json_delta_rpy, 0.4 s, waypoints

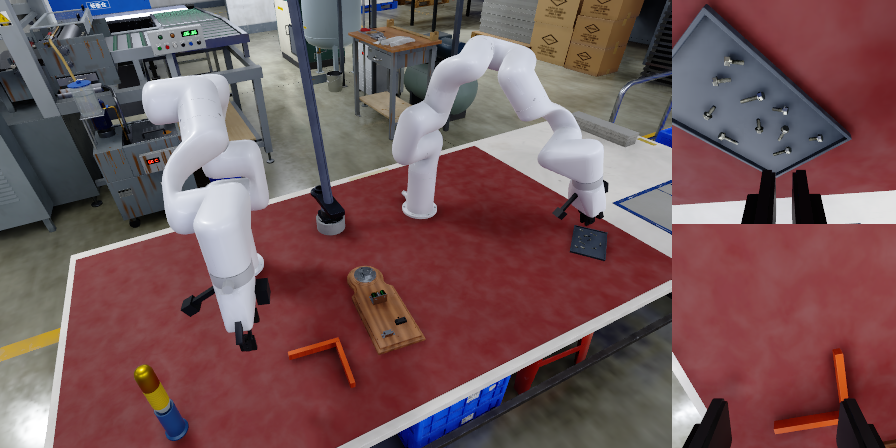R 505 -385 226, 0 0 -100, -94 33 0, 60. L 447 679 90, 5 36 -93, -99 14 0, 9. Camera 1057 -404 858, -74 30 -60, 41 91 -6

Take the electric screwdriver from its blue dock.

{"right": {"position": {"x": 2.5, "y": -89.3, "z": 32.5}, "rotation": {"roll": -0.2, "pitch": 0.3, "yaw": -24.2}}, "left": {"position": {"x": 7.9, "y": 35.1, "z": -30.3}, "rotation": {"roll": 2.2, "pitch": -0.5, "yaw": -1.5}, "grip": 0.11}}
